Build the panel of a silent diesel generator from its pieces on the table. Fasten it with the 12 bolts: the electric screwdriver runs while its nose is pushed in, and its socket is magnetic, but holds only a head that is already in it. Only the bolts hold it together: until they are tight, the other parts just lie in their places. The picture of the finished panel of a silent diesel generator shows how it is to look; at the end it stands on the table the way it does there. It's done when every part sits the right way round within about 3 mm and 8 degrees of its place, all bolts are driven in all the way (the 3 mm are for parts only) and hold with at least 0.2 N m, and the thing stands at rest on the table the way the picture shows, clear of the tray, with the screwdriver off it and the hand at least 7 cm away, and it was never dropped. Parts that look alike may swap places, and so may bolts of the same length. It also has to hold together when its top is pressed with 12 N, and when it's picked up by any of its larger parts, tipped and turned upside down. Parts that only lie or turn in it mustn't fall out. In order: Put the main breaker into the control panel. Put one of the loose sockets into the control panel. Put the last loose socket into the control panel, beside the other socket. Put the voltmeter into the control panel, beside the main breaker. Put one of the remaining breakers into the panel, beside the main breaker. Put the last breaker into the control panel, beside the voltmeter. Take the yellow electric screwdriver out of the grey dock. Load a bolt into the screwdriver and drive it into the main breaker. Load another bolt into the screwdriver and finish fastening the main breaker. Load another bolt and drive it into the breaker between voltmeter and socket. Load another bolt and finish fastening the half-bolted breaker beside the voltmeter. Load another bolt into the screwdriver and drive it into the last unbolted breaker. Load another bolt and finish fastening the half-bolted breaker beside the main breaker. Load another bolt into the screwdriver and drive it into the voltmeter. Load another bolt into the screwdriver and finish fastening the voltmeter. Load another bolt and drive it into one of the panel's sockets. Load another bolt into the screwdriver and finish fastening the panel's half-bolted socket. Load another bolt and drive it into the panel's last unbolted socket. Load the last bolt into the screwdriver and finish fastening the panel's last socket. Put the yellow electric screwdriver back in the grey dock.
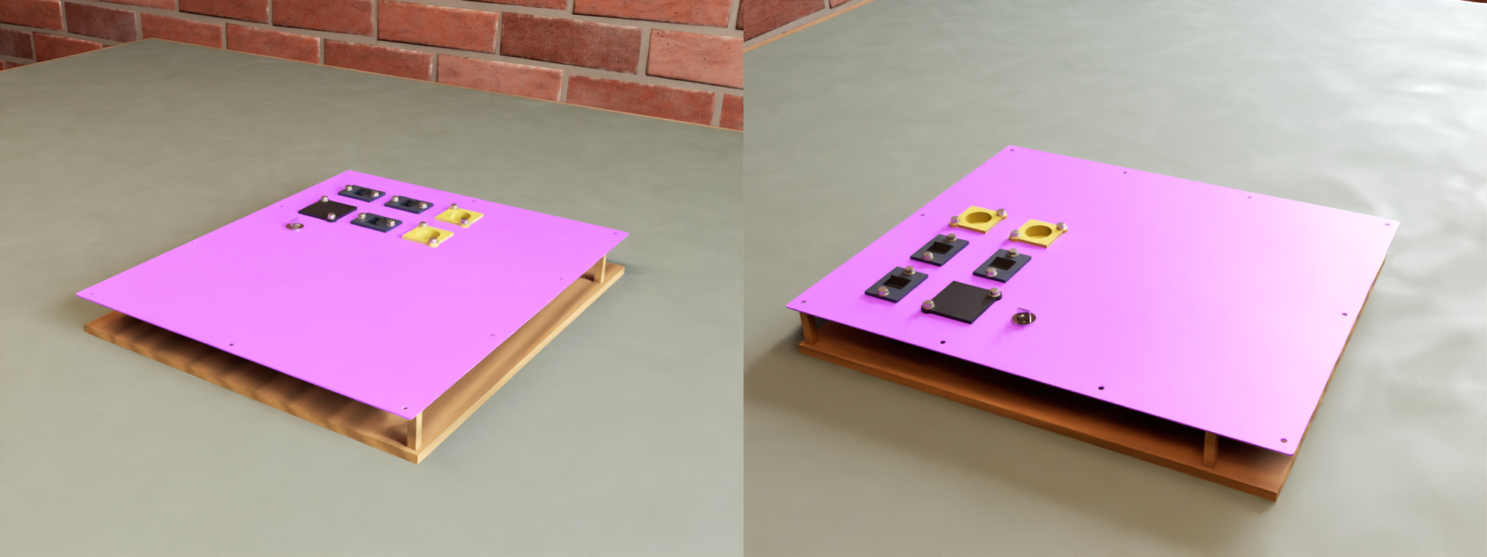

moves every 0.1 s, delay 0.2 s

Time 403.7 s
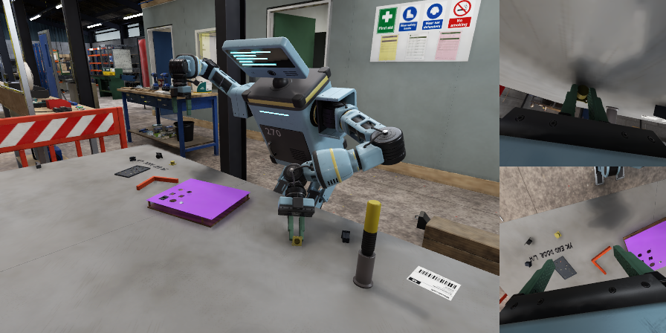C519 R419557623500600500570500429110e442507696 L536628454494567426600507498020e611562486

hold
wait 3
L500500500500500500515
L500500500500499500509
hold
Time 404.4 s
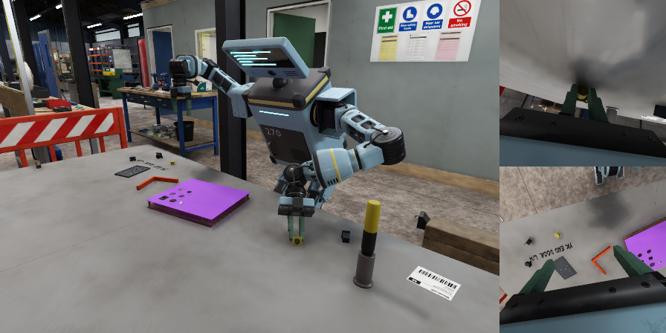C519 R419557623500600500570500429110e442507696 L536628454494568427600506498020e611562486

hold
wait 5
L500499500
L501497501
L501492502
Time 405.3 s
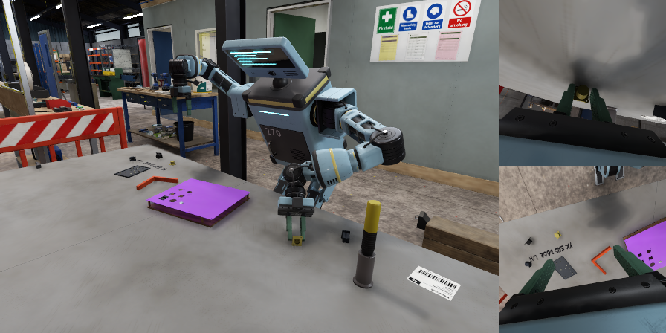C519 R419557623500600500570500429110e442507696 L536628454495568427600506499029e611562486

L500488502499500500504
L499483502
L500479502500500500513
L500477502
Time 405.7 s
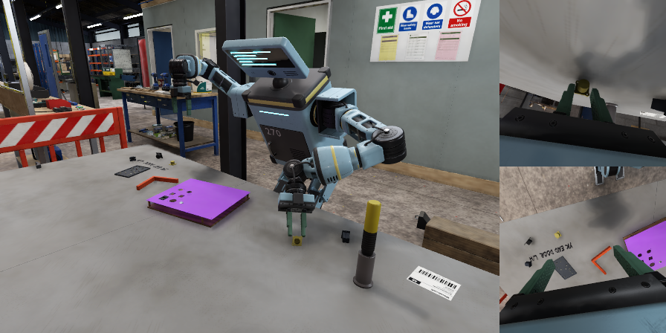C519 R419557623500600500570500429110e442507696 L537624454495567426600506499030e612561486

L501478502
L500484502
L500490501
L500495501
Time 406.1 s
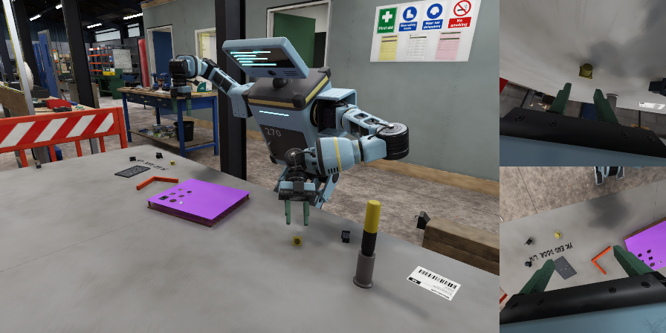C519 R419557623500600500570500429110e442507696 L537614455494567426600507499043e614558487

hold
hold
hold
hold
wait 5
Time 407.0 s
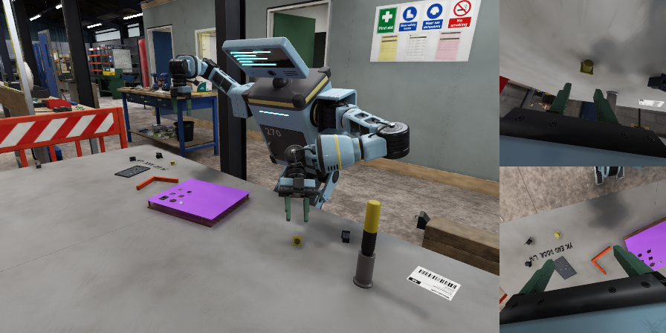C519 R418557623500600500570500429110e442507696 L537612456495567426600506499043e614557487

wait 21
L500499499500503500500
L499497499500506499500
L498495498499512498500
L497493497499519497500e519491506
L497491497498525496500
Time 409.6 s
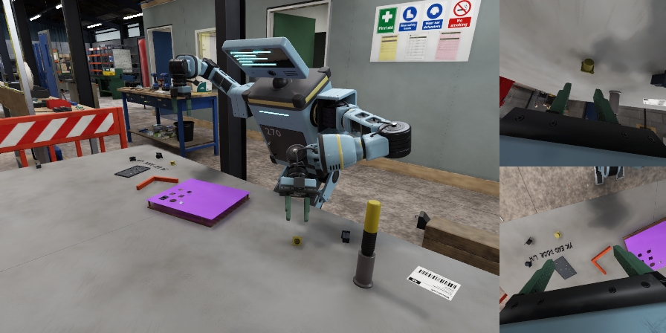C519 R418557623500600500570500429110e442507696 L537612456492568427600506494043e616557487

L496490497498530495500
L496490496498533494500
L496492496498533494500
L496494497498532495507
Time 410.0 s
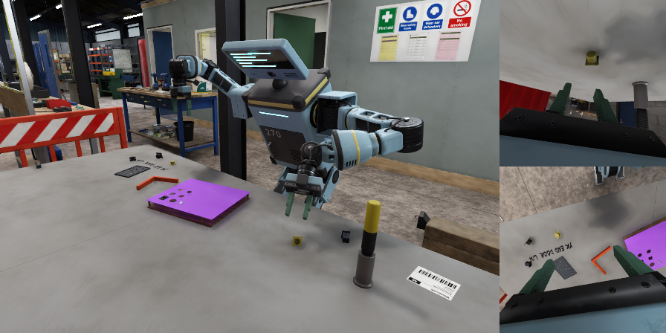C519 R419557623500600500570500429110e442507696 L535608454470567432591499459043e627554491

L497496499498530495500e516494510
L498496499498529495509
L498497499498527496500
L498499499498525496500
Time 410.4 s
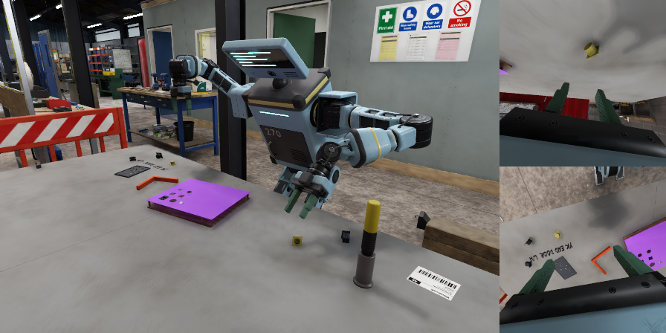C519 R419557623500600500570500429110e442507696 L533605453447569451561491421050e636552497

L498498499498524496500
L499499500499524496500
L499500500499524496500
L499501500498526495500
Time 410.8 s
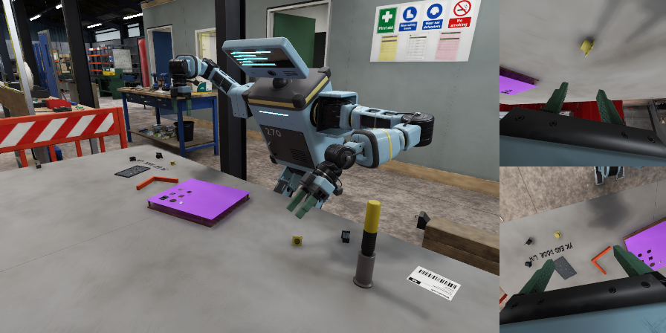C519 R419557623500600500570500429110e442507696 L533604453436571472526486404054e638551498

L499502500498529495500
L500502500498531495500
L501503501498532495500
L501504500497534495500e471498485
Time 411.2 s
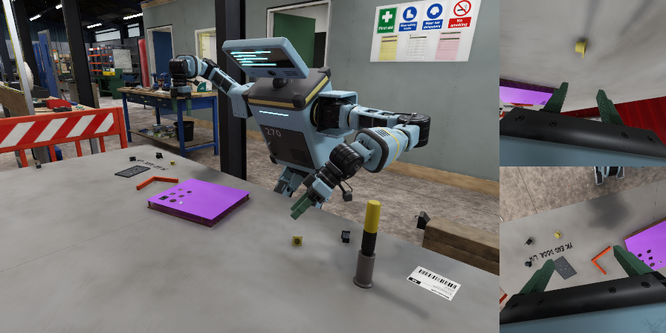C519 R419557623500600500570500429110e442507696 L532604452435576497485483402054e633551495

L502505499497534494500
L503505498497534494500
L504508499498533494500
L504509498498533494500
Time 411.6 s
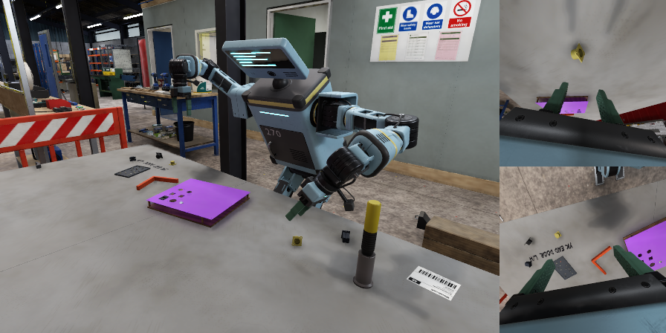C519 R419557623500600500570500429110e442507696 L533606452449581528434483427054e621551488

L504510497497533494500
L504511496497532494500e457501494
L504511496498529495500
L503510497498523496500
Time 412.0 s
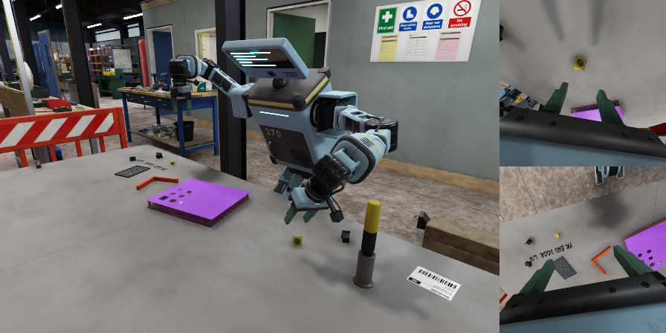C519 R419557623500600500570500429110e442507696 L535610451475586544406488469054e603552484

L503508498498516497500
L502504498499509498500
L501502499500504499500
hold
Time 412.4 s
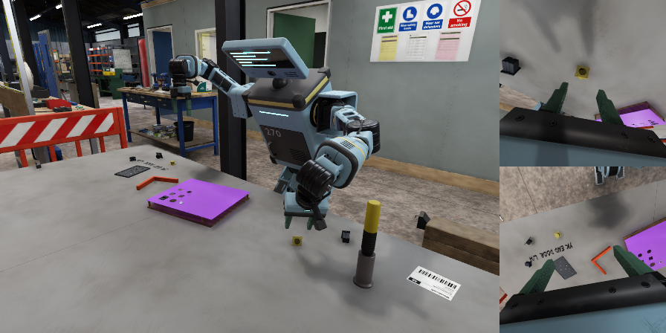C519 R418557623500600500570500429110e442507696 L536614450493588548400493500054e589553483

hold
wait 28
L500501500
L500504500
L500508499499501500490
